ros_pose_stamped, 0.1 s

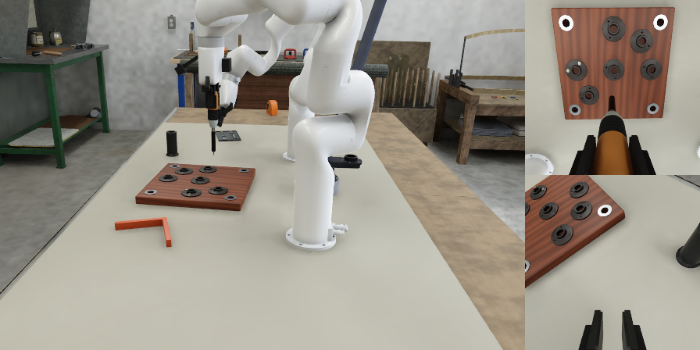R 373 -348 139, 22 56 -80, 76 -61 -22, 18. L 343 18 290, -1 -1 -100, -11 -99 1, 31. Camera 164 1414 565, 2 -94 -34, -100 -3 2
right_pose: {position: {x: 0.3733, y: -0.3476, z: 0.1386}, orientation: {x: -0.869, y: -0.378, z: -0.226, w: 0.225}}
right_gripper: {position: 0.0180}
left_pose: {position: {x: 0.3430, y: 0.0176, z: 0.2897}, orientation: {x: 0.998, y: -0.055, z: -0.005, w: 0.007}}
left_gripper: {position: 0.0307}

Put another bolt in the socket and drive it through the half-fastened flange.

right_pose: {position: {x: 0.3725, y: -0.3836, z: 0.1317}, orientation: {x: -0.906, y: -0.337, z: -0.171, w: 0.193}}
left_pose: {position: {x: 0.3291, y: 0.0592, z: 0.2722}, orientation: {x: 0.998, y: -0.054, z: -0.005, w: 0.003}}
left_gripper: {position: 0.0196}
